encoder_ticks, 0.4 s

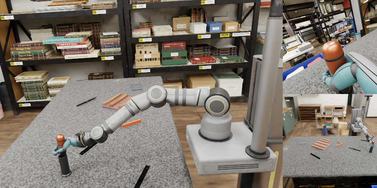R joints 18 81 42 54 14 -24 19, 789 45 133, 71 56 -41, 63 -77 3, 0, tips 14 31 102, 17 38 104, 3 35 101. Torso joints 557. Base. Camera 371 952 743, 1 -93 -36, -100 1 -6
2253,2970,2527,2668,2202,1779,2261,0,14,31,102,17,38,104,3,35,101,557,0,0,2048

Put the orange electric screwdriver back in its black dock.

2246,2990,2528,2633,2191,1796,2267,0,16,46,96,15,19,93,4,34,100,557,0,0,2048
